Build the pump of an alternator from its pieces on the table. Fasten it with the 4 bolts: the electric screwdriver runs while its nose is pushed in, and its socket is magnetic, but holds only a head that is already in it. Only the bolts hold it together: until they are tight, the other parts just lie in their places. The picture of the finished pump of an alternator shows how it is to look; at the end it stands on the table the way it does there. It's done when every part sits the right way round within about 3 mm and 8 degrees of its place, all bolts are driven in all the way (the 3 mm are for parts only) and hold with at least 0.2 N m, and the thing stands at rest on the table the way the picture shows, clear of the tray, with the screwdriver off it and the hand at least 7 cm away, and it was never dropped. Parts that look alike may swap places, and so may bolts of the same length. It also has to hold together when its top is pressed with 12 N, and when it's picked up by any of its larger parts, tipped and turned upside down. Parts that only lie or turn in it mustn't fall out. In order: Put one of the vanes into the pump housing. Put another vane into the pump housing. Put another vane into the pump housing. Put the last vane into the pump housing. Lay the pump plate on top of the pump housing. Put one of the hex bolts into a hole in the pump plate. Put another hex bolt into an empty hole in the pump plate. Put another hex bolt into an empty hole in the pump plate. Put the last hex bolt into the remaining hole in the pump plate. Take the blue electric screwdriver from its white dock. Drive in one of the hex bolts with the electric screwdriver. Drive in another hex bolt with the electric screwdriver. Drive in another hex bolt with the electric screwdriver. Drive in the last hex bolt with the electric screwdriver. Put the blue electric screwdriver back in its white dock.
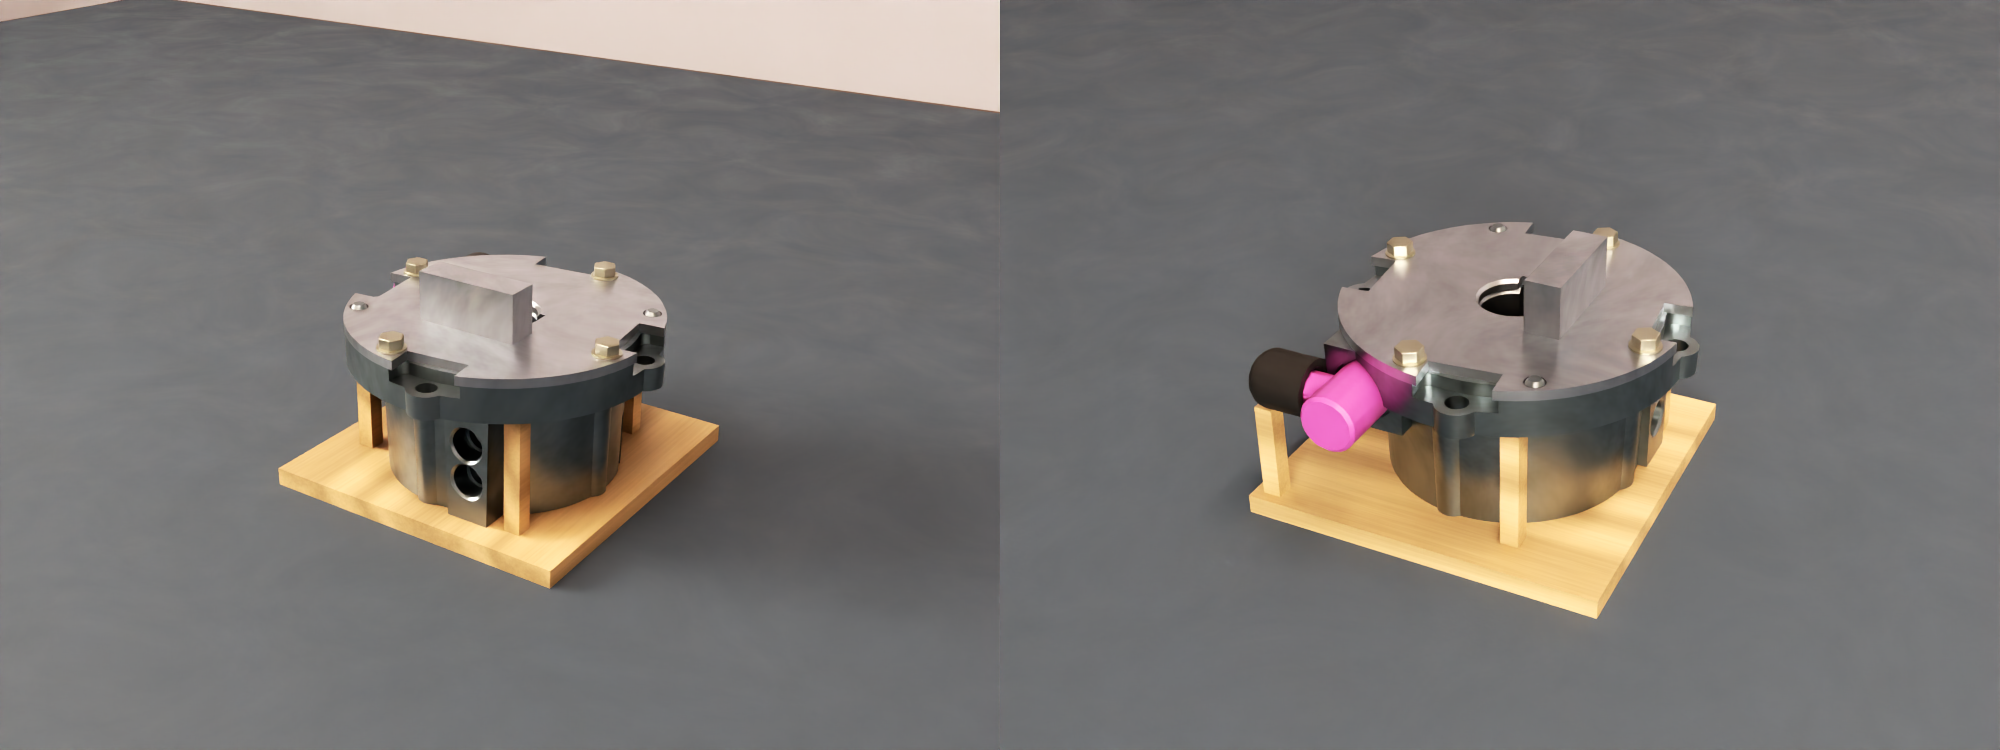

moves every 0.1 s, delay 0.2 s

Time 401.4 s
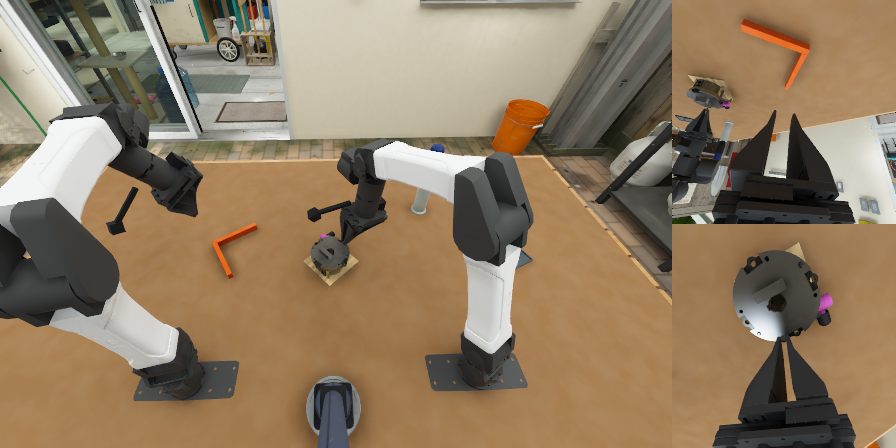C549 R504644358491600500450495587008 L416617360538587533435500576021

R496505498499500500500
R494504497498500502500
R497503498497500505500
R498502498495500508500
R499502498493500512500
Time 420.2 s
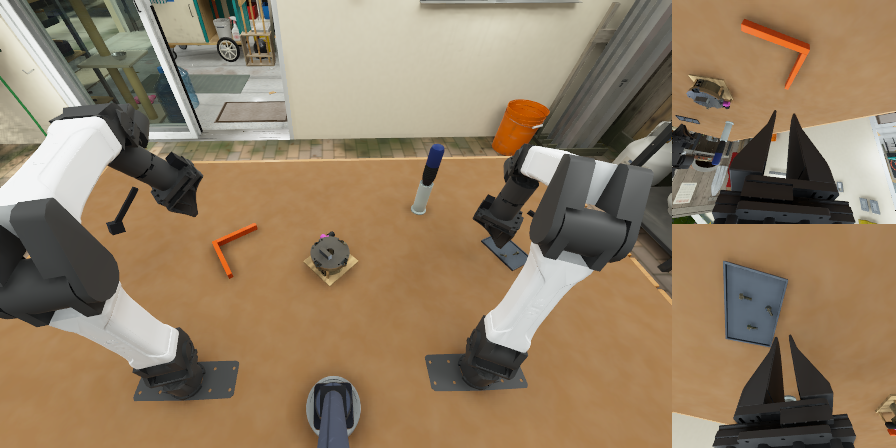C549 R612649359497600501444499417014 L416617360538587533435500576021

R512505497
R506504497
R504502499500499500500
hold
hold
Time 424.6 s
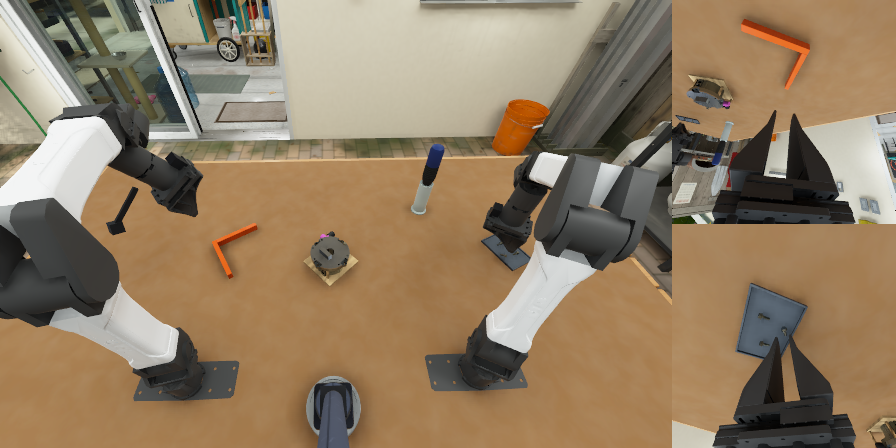C549 R617653358499600500449500414014 L416617360538587533435500576021

R500515500
R500513500500500500497
R500510500
R501506500
hold
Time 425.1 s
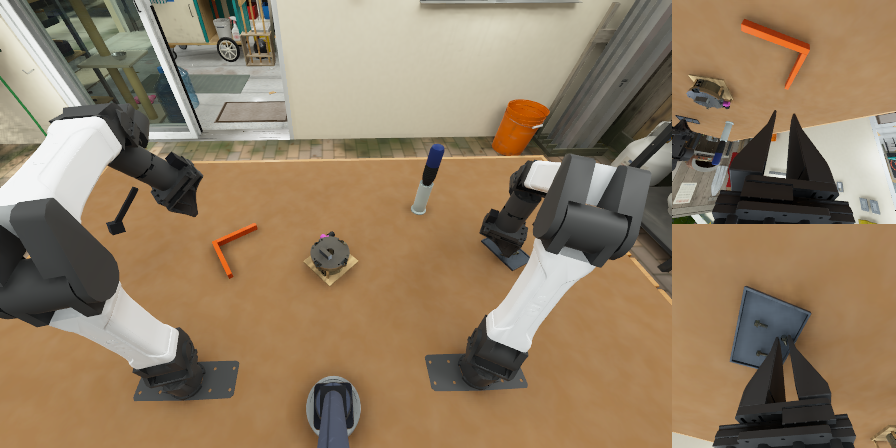C549 R617658358499600500449500414011 L416617360538587533435500576021

hold
R500501501500500500497
hold
hold
hold
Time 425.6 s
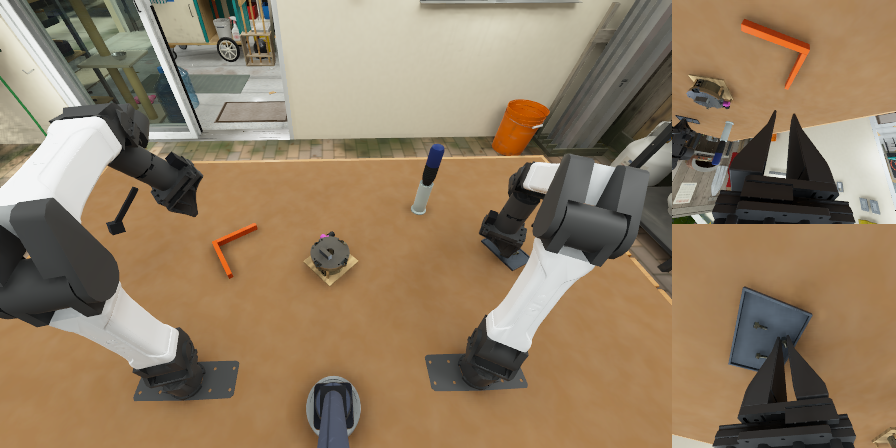C549 R617659358499600500449499414008 L416617360538587533435500576021

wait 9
R500500500
R500497500
R501495501500503500500
R503494502500506500500
R504495503500509500500
R505498503499511500500
R506500504499511500500
R505503504500509500500
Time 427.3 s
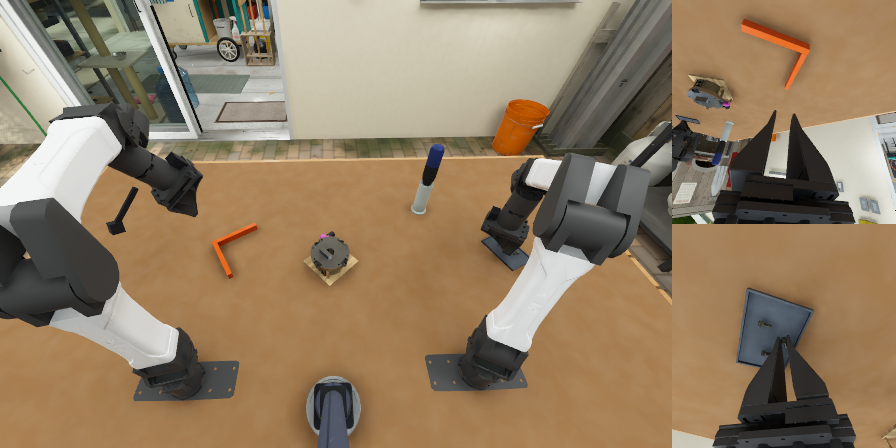C549 R618657359499600500441500419008 L416617360538587533435500576021

R504505503501506500500
R502505501
R501505501
hold
R500503500500501500505
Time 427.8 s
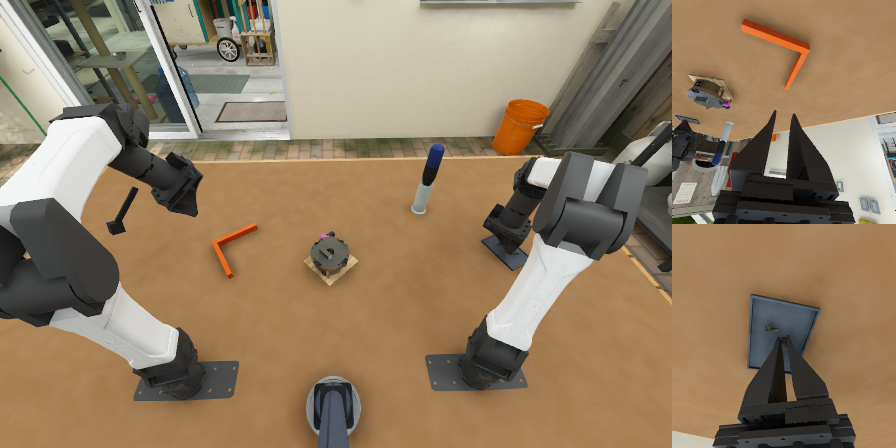C549 R620658360499600501435500424008 L416617360538587533435500576021

hold
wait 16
R499500500
R499496501500500501500
R498491501502499503505
R497487502505499507500
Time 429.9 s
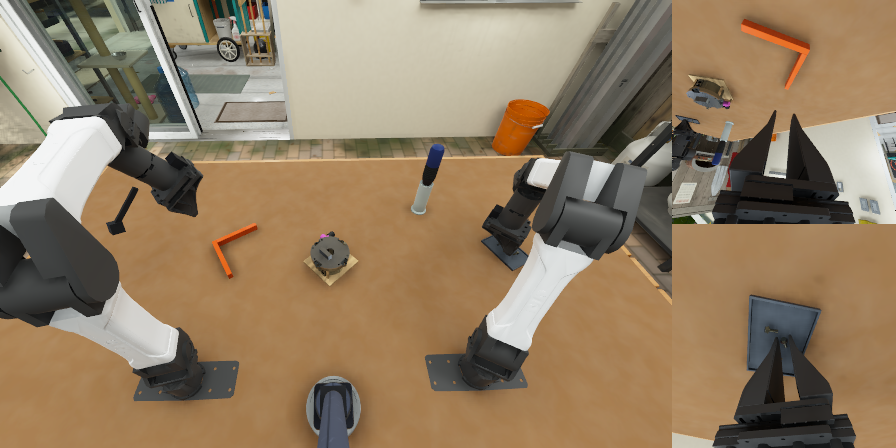C549 R620659360499600501434500425013 L416617360538587533435500576021

R497484502508499512500
R496482503513499518500
R495481504517499522500
R494481504521500525500
R495483504523501525503
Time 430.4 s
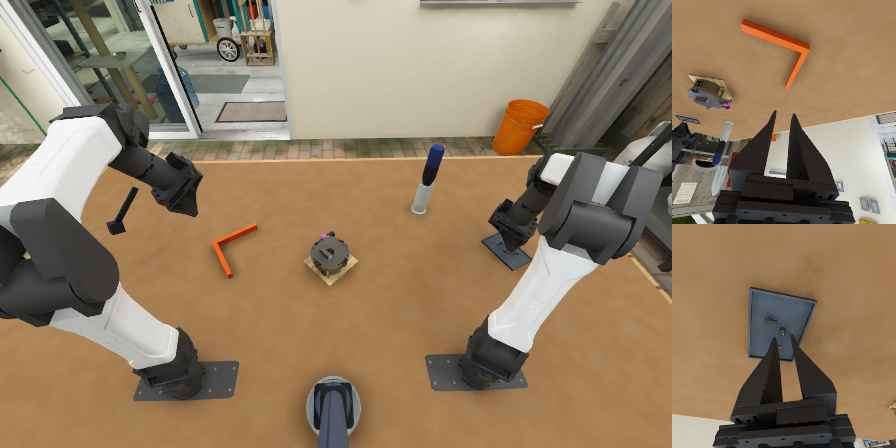C549 R619653361481597512436497423018 L416617360538587533435500576021

R496486503522501524500
R497489502520502521500
R499493500516502516500
R501497499511502510500
R503500498506501506500
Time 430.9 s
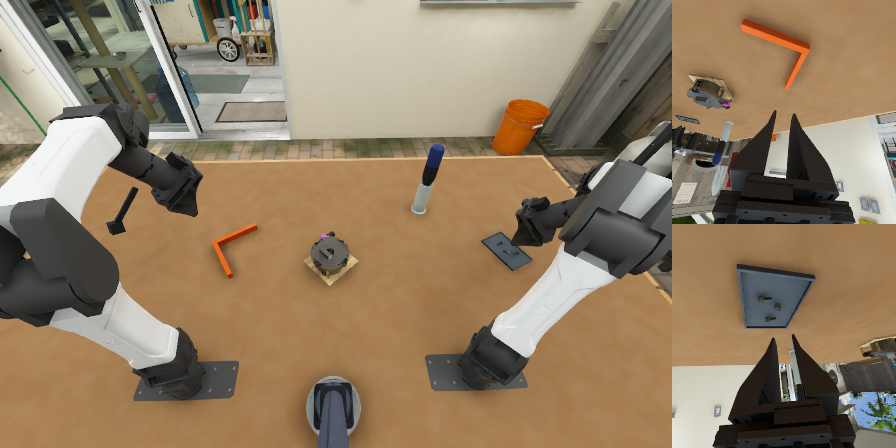C549 R618647362449575542435499424021 L416617360538587533435500576021

R504502497
R503502497
R502501499
hold
hold
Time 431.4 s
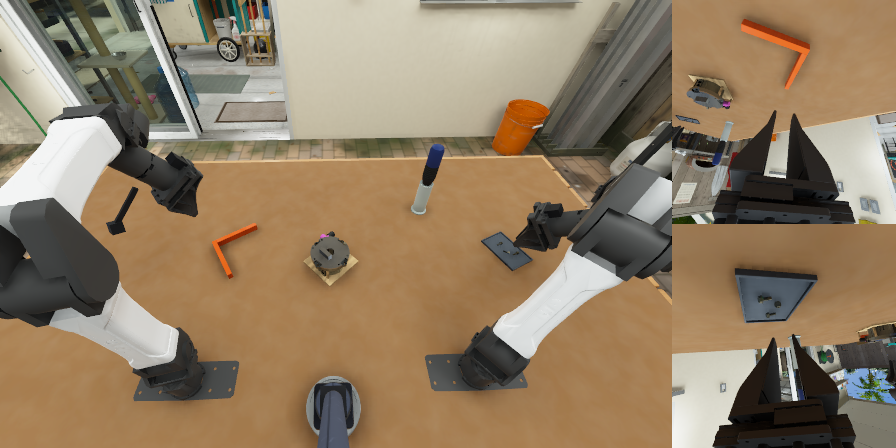C549 R619647361445569547435500424021 L416617360538587533435500576021

R500500500
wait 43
R500501500
R501504500500499500500
R501509500500499499500
R501515500500498499500
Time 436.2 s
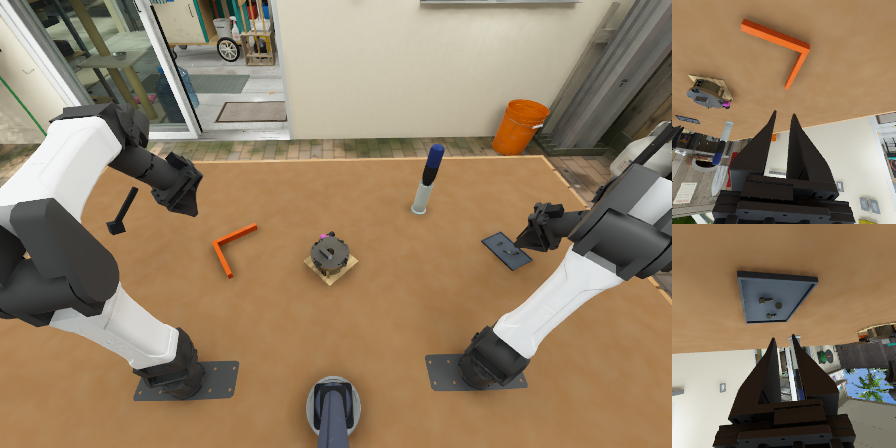C549 R619648361445568547435500424021 L416617360538587533435500576021

R501519499500498499500
R501521499500497499500
R501520499
R501516499
R500512500500499500495
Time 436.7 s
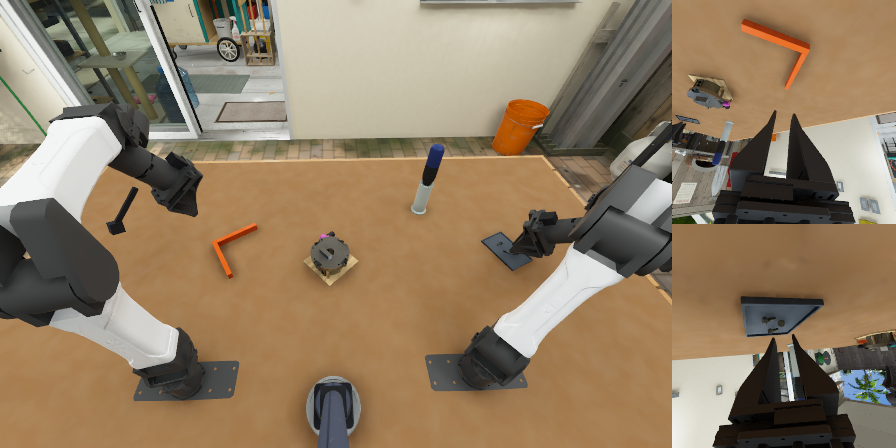C549 R620655360444569546437501422021 L416617360538587533435500576021

R501508500
R501506500
hold
hold
hold
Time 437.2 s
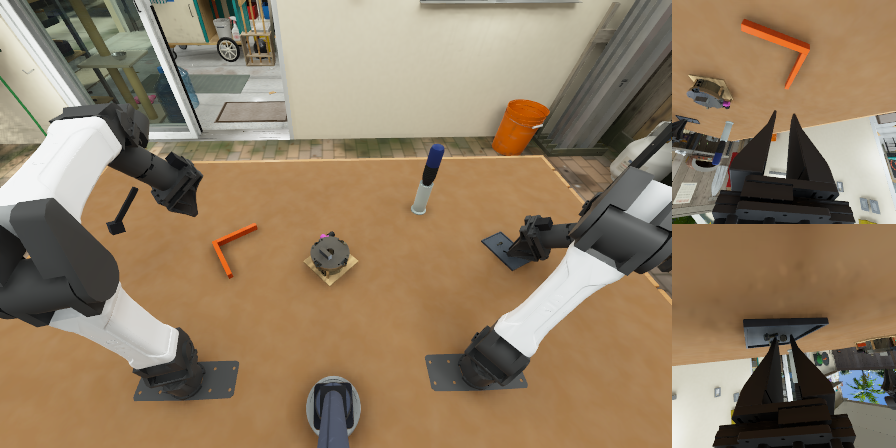C549 R620659360443569546438500422016 L416617360538587533435500576021

R501501500500500499493
hold
R501501500
R501501500500500499497
hold
hold
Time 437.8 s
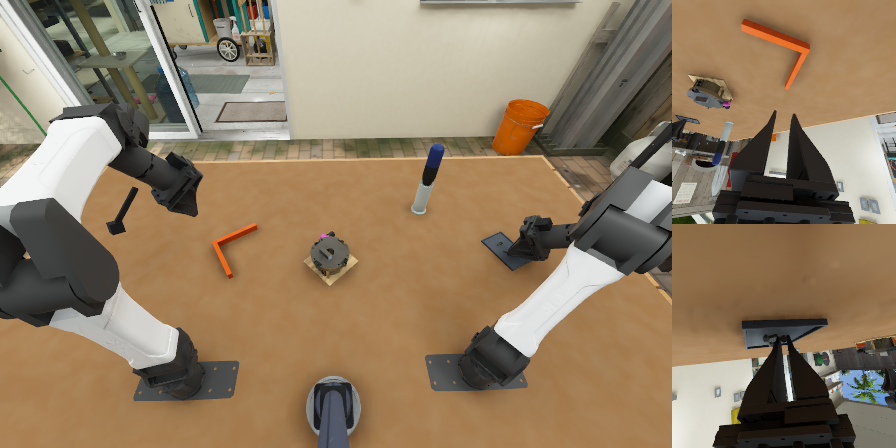C549 R619659360443569546437500422008 L416617360538587533435500576021

R502501500500500499497
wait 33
R501500501
R499496501500499499500
R496492500499498499500
R488488499498496499500
R478487497496494499500
R464487496495489497500
R453489495494485496500
